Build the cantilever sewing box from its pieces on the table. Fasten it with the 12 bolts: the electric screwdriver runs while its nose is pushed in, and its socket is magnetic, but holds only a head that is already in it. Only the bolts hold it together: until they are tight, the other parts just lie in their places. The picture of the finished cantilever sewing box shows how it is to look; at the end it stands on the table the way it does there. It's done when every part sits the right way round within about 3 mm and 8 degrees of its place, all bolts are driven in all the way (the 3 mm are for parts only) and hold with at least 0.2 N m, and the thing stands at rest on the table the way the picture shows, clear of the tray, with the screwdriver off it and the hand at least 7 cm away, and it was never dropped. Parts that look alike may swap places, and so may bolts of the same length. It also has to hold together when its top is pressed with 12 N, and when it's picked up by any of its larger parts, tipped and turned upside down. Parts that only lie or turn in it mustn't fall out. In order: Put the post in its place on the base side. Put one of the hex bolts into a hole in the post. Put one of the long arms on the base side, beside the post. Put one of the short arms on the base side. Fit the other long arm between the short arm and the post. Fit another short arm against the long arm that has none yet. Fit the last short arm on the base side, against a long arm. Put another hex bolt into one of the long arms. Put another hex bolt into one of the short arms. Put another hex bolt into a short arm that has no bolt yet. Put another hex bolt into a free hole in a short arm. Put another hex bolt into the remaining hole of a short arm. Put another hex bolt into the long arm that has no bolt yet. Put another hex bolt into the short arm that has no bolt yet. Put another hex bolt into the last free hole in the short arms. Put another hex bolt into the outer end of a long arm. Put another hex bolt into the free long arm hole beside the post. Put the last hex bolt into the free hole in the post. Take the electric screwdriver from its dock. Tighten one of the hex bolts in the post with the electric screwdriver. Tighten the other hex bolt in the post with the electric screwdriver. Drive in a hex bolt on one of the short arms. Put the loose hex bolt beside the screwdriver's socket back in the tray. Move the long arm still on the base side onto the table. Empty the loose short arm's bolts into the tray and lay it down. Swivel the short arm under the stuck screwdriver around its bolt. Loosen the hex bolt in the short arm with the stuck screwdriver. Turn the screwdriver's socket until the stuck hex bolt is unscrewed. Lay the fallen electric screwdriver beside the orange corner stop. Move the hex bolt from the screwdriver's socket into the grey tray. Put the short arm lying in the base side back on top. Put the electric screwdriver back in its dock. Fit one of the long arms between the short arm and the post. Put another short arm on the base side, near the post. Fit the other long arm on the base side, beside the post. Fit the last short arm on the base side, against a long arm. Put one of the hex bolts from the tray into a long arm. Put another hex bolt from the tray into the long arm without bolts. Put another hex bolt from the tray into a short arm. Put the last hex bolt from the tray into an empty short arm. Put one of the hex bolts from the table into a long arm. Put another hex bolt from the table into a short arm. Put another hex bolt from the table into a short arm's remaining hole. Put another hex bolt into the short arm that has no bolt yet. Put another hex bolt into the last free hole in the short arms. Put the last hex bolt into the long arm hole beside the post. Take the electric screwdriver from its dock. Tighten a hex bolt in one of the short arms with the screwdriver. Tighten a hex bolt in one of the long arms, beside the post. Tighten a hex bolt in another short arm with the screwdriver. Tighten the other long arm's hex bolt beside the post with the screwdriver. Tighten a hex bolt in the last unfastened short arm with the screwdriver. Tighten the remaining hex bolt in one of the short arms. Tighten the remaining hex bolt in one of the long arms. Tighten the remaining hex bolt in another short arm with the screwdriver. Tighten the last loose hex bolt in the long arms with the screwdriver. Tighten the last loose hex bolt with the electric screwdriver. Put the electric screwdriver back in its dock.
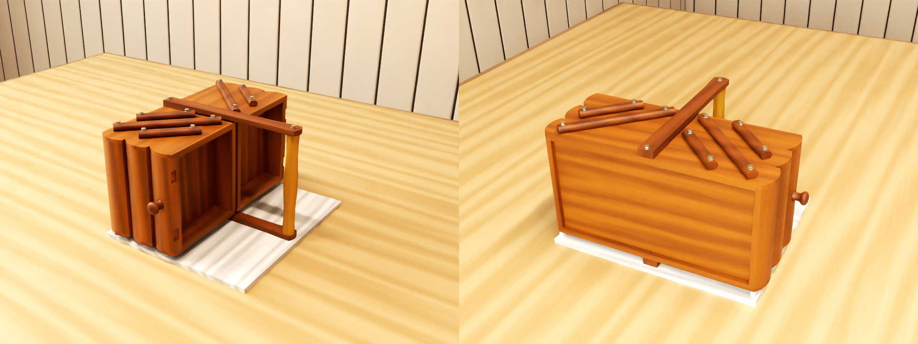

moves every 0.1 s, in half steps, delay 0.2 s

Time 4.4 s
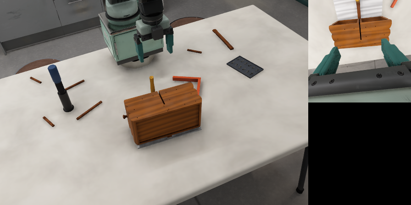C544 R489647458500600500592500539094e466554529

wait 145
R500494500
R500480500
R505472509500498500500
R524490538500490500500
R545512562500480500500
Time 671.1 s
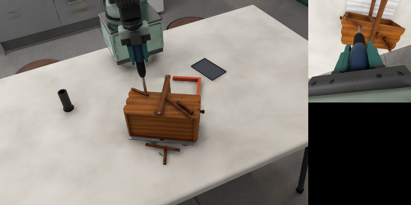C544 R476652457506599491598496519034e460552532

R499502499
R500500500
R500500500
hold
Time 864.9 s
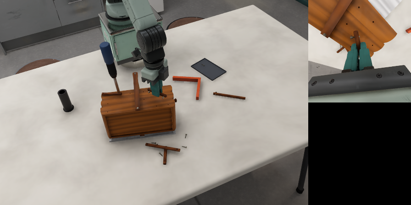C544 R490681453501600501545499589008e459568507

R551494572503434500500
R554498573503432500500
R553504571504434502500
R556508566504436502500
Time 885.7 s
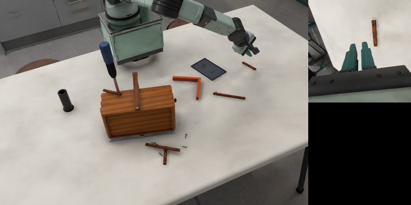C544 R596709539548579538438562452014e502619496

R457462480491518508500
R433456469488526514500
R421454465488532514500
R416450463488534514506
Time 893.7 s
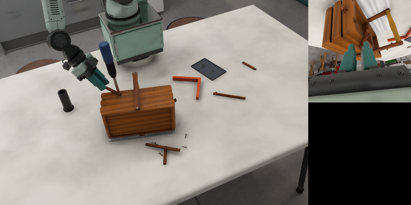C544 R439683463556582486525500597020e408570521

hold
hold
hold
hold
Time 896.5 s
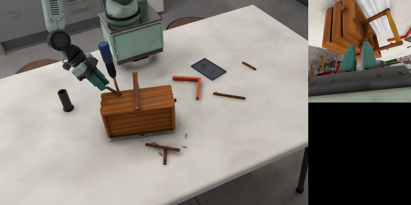C544 R439683463556582486525500597020e408570521

hold
hold
hold
hold
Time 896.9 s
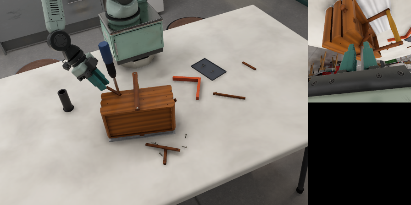C544 R439683463556582486525500597020e408570521

hold
hold
hold
hold
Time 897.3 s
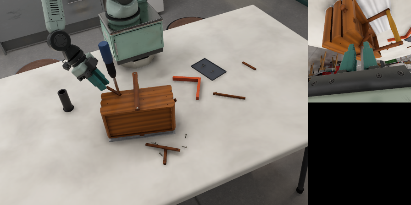C544 R439683463556582486525500597020e408570521

hold
hold
hold
hold
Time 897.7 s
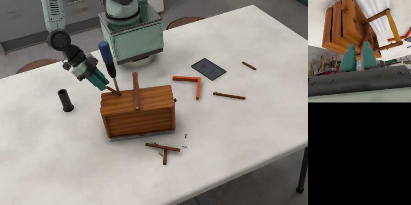C544 R439683463556582486525500597020e408570521

hold
hold
hold
hold
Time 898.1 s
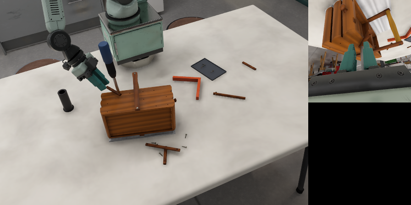C544 R439683463556582486525500597020e408570521

hold
hold
hold
hold
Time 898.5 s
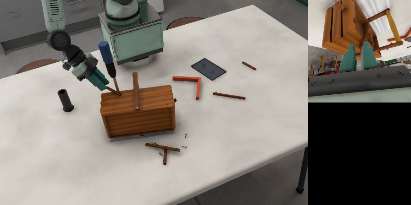C544 R439683463556582486525500597020e408570521

hold
hold
hold
hold
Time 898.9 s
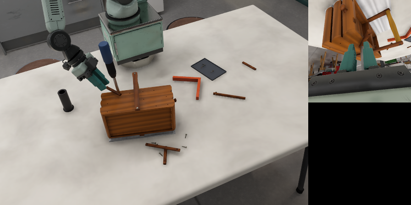C544 R439683463556582486525500597020e408570521

hold
hold
hold
hold
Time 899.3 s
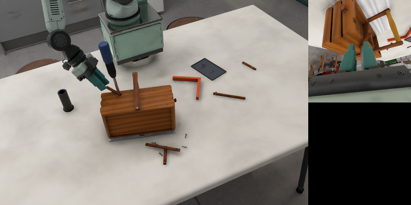C544 R439683463556582486525500597020e408570521

hold
hold
hold
hold
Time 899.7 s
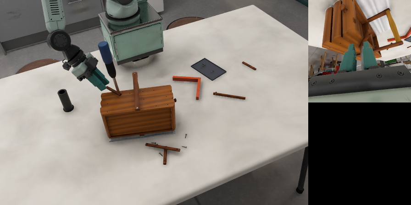C544 R439683463556582486525500597020e408570521

hold
hold
hold
hold
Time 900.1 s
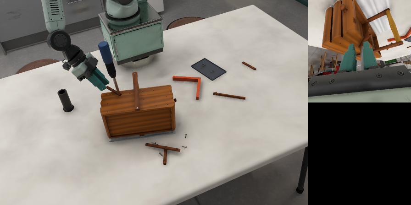C544 R439683463556582486525500597020e408570521

hold
hold
hold
hold
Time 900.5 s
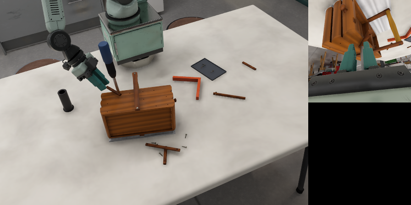C544 R439683463556582486525500597020e408570521

hold
hold
hold
hold
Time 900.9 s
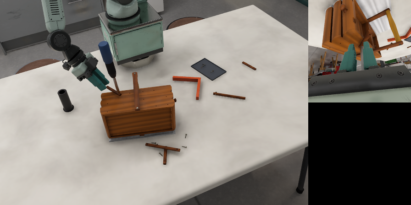C544 R439683463556582486525500597020e408570521

hold
hold
hold
hold
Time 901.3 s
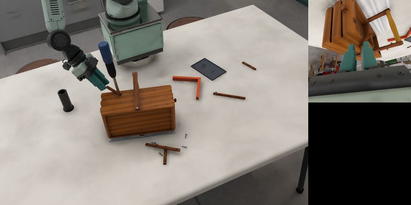C544 R439683463556582486525500597020e408570521

hold
hold
hold
hold
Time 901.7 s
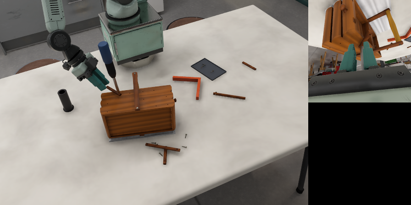C544 R439683463556582486525500597020e408570521

hold
hold
hold
hold
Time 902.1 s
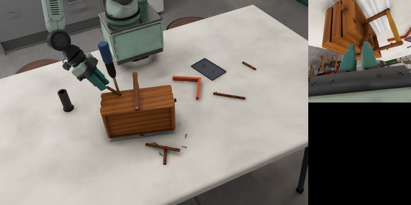C544 R439683463556582486525500597020e408570521

hold
hold
hold
hold
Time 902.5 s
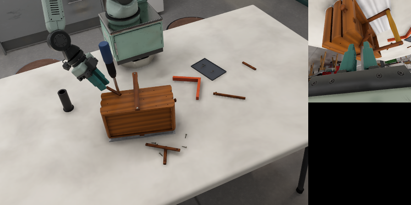C544 R439683463556582486525500597020e408570521

hold
hold
hold
hold
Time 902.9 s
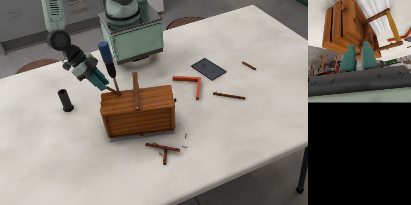C544 R439683463556582486525500597020e408570521

hold
hold
hold
hold
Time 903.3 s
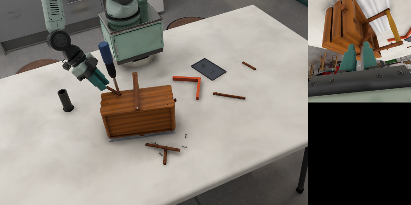C544 R439683463556582486525500597020e408570521

hold
hold
hold
hold
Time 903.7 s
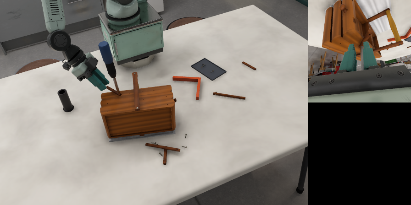C544 R439683463556582486525500597020e408570521

hold
hold
hold
hold
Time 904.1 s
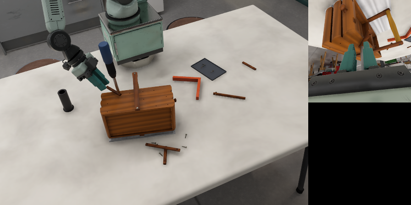C544 R439683463556582486525500597020e408570521

hold
hold
hold
hold
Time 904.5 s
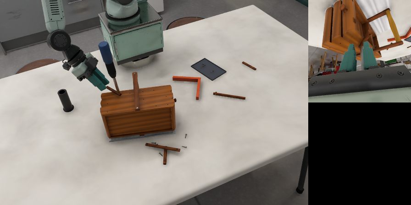C544 R439683463556582486525500597020e408570521

hold
hold
hold
hold
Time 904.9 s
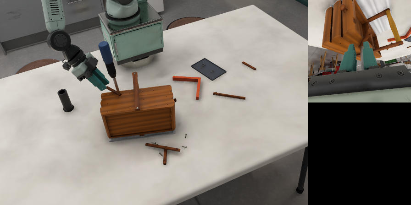C544 R439683463556582486525500597020e408570521

hold
hold
hold
hold
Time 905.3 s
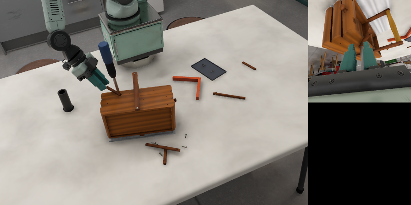C544 R439683463556582486525500597020e408570521

hold
hold
hold
hold
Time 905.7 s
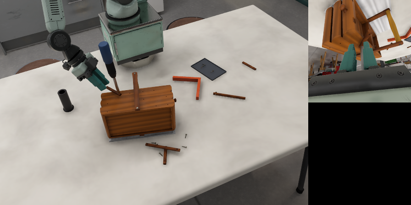C544 R439683463556582486525500597020e408570521

hold
hold
hold
hold
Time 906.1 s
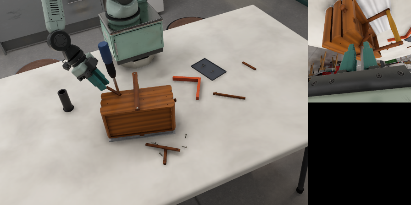C544 R439683463556582486525500597020e408570521

hold
hold
hold
hold
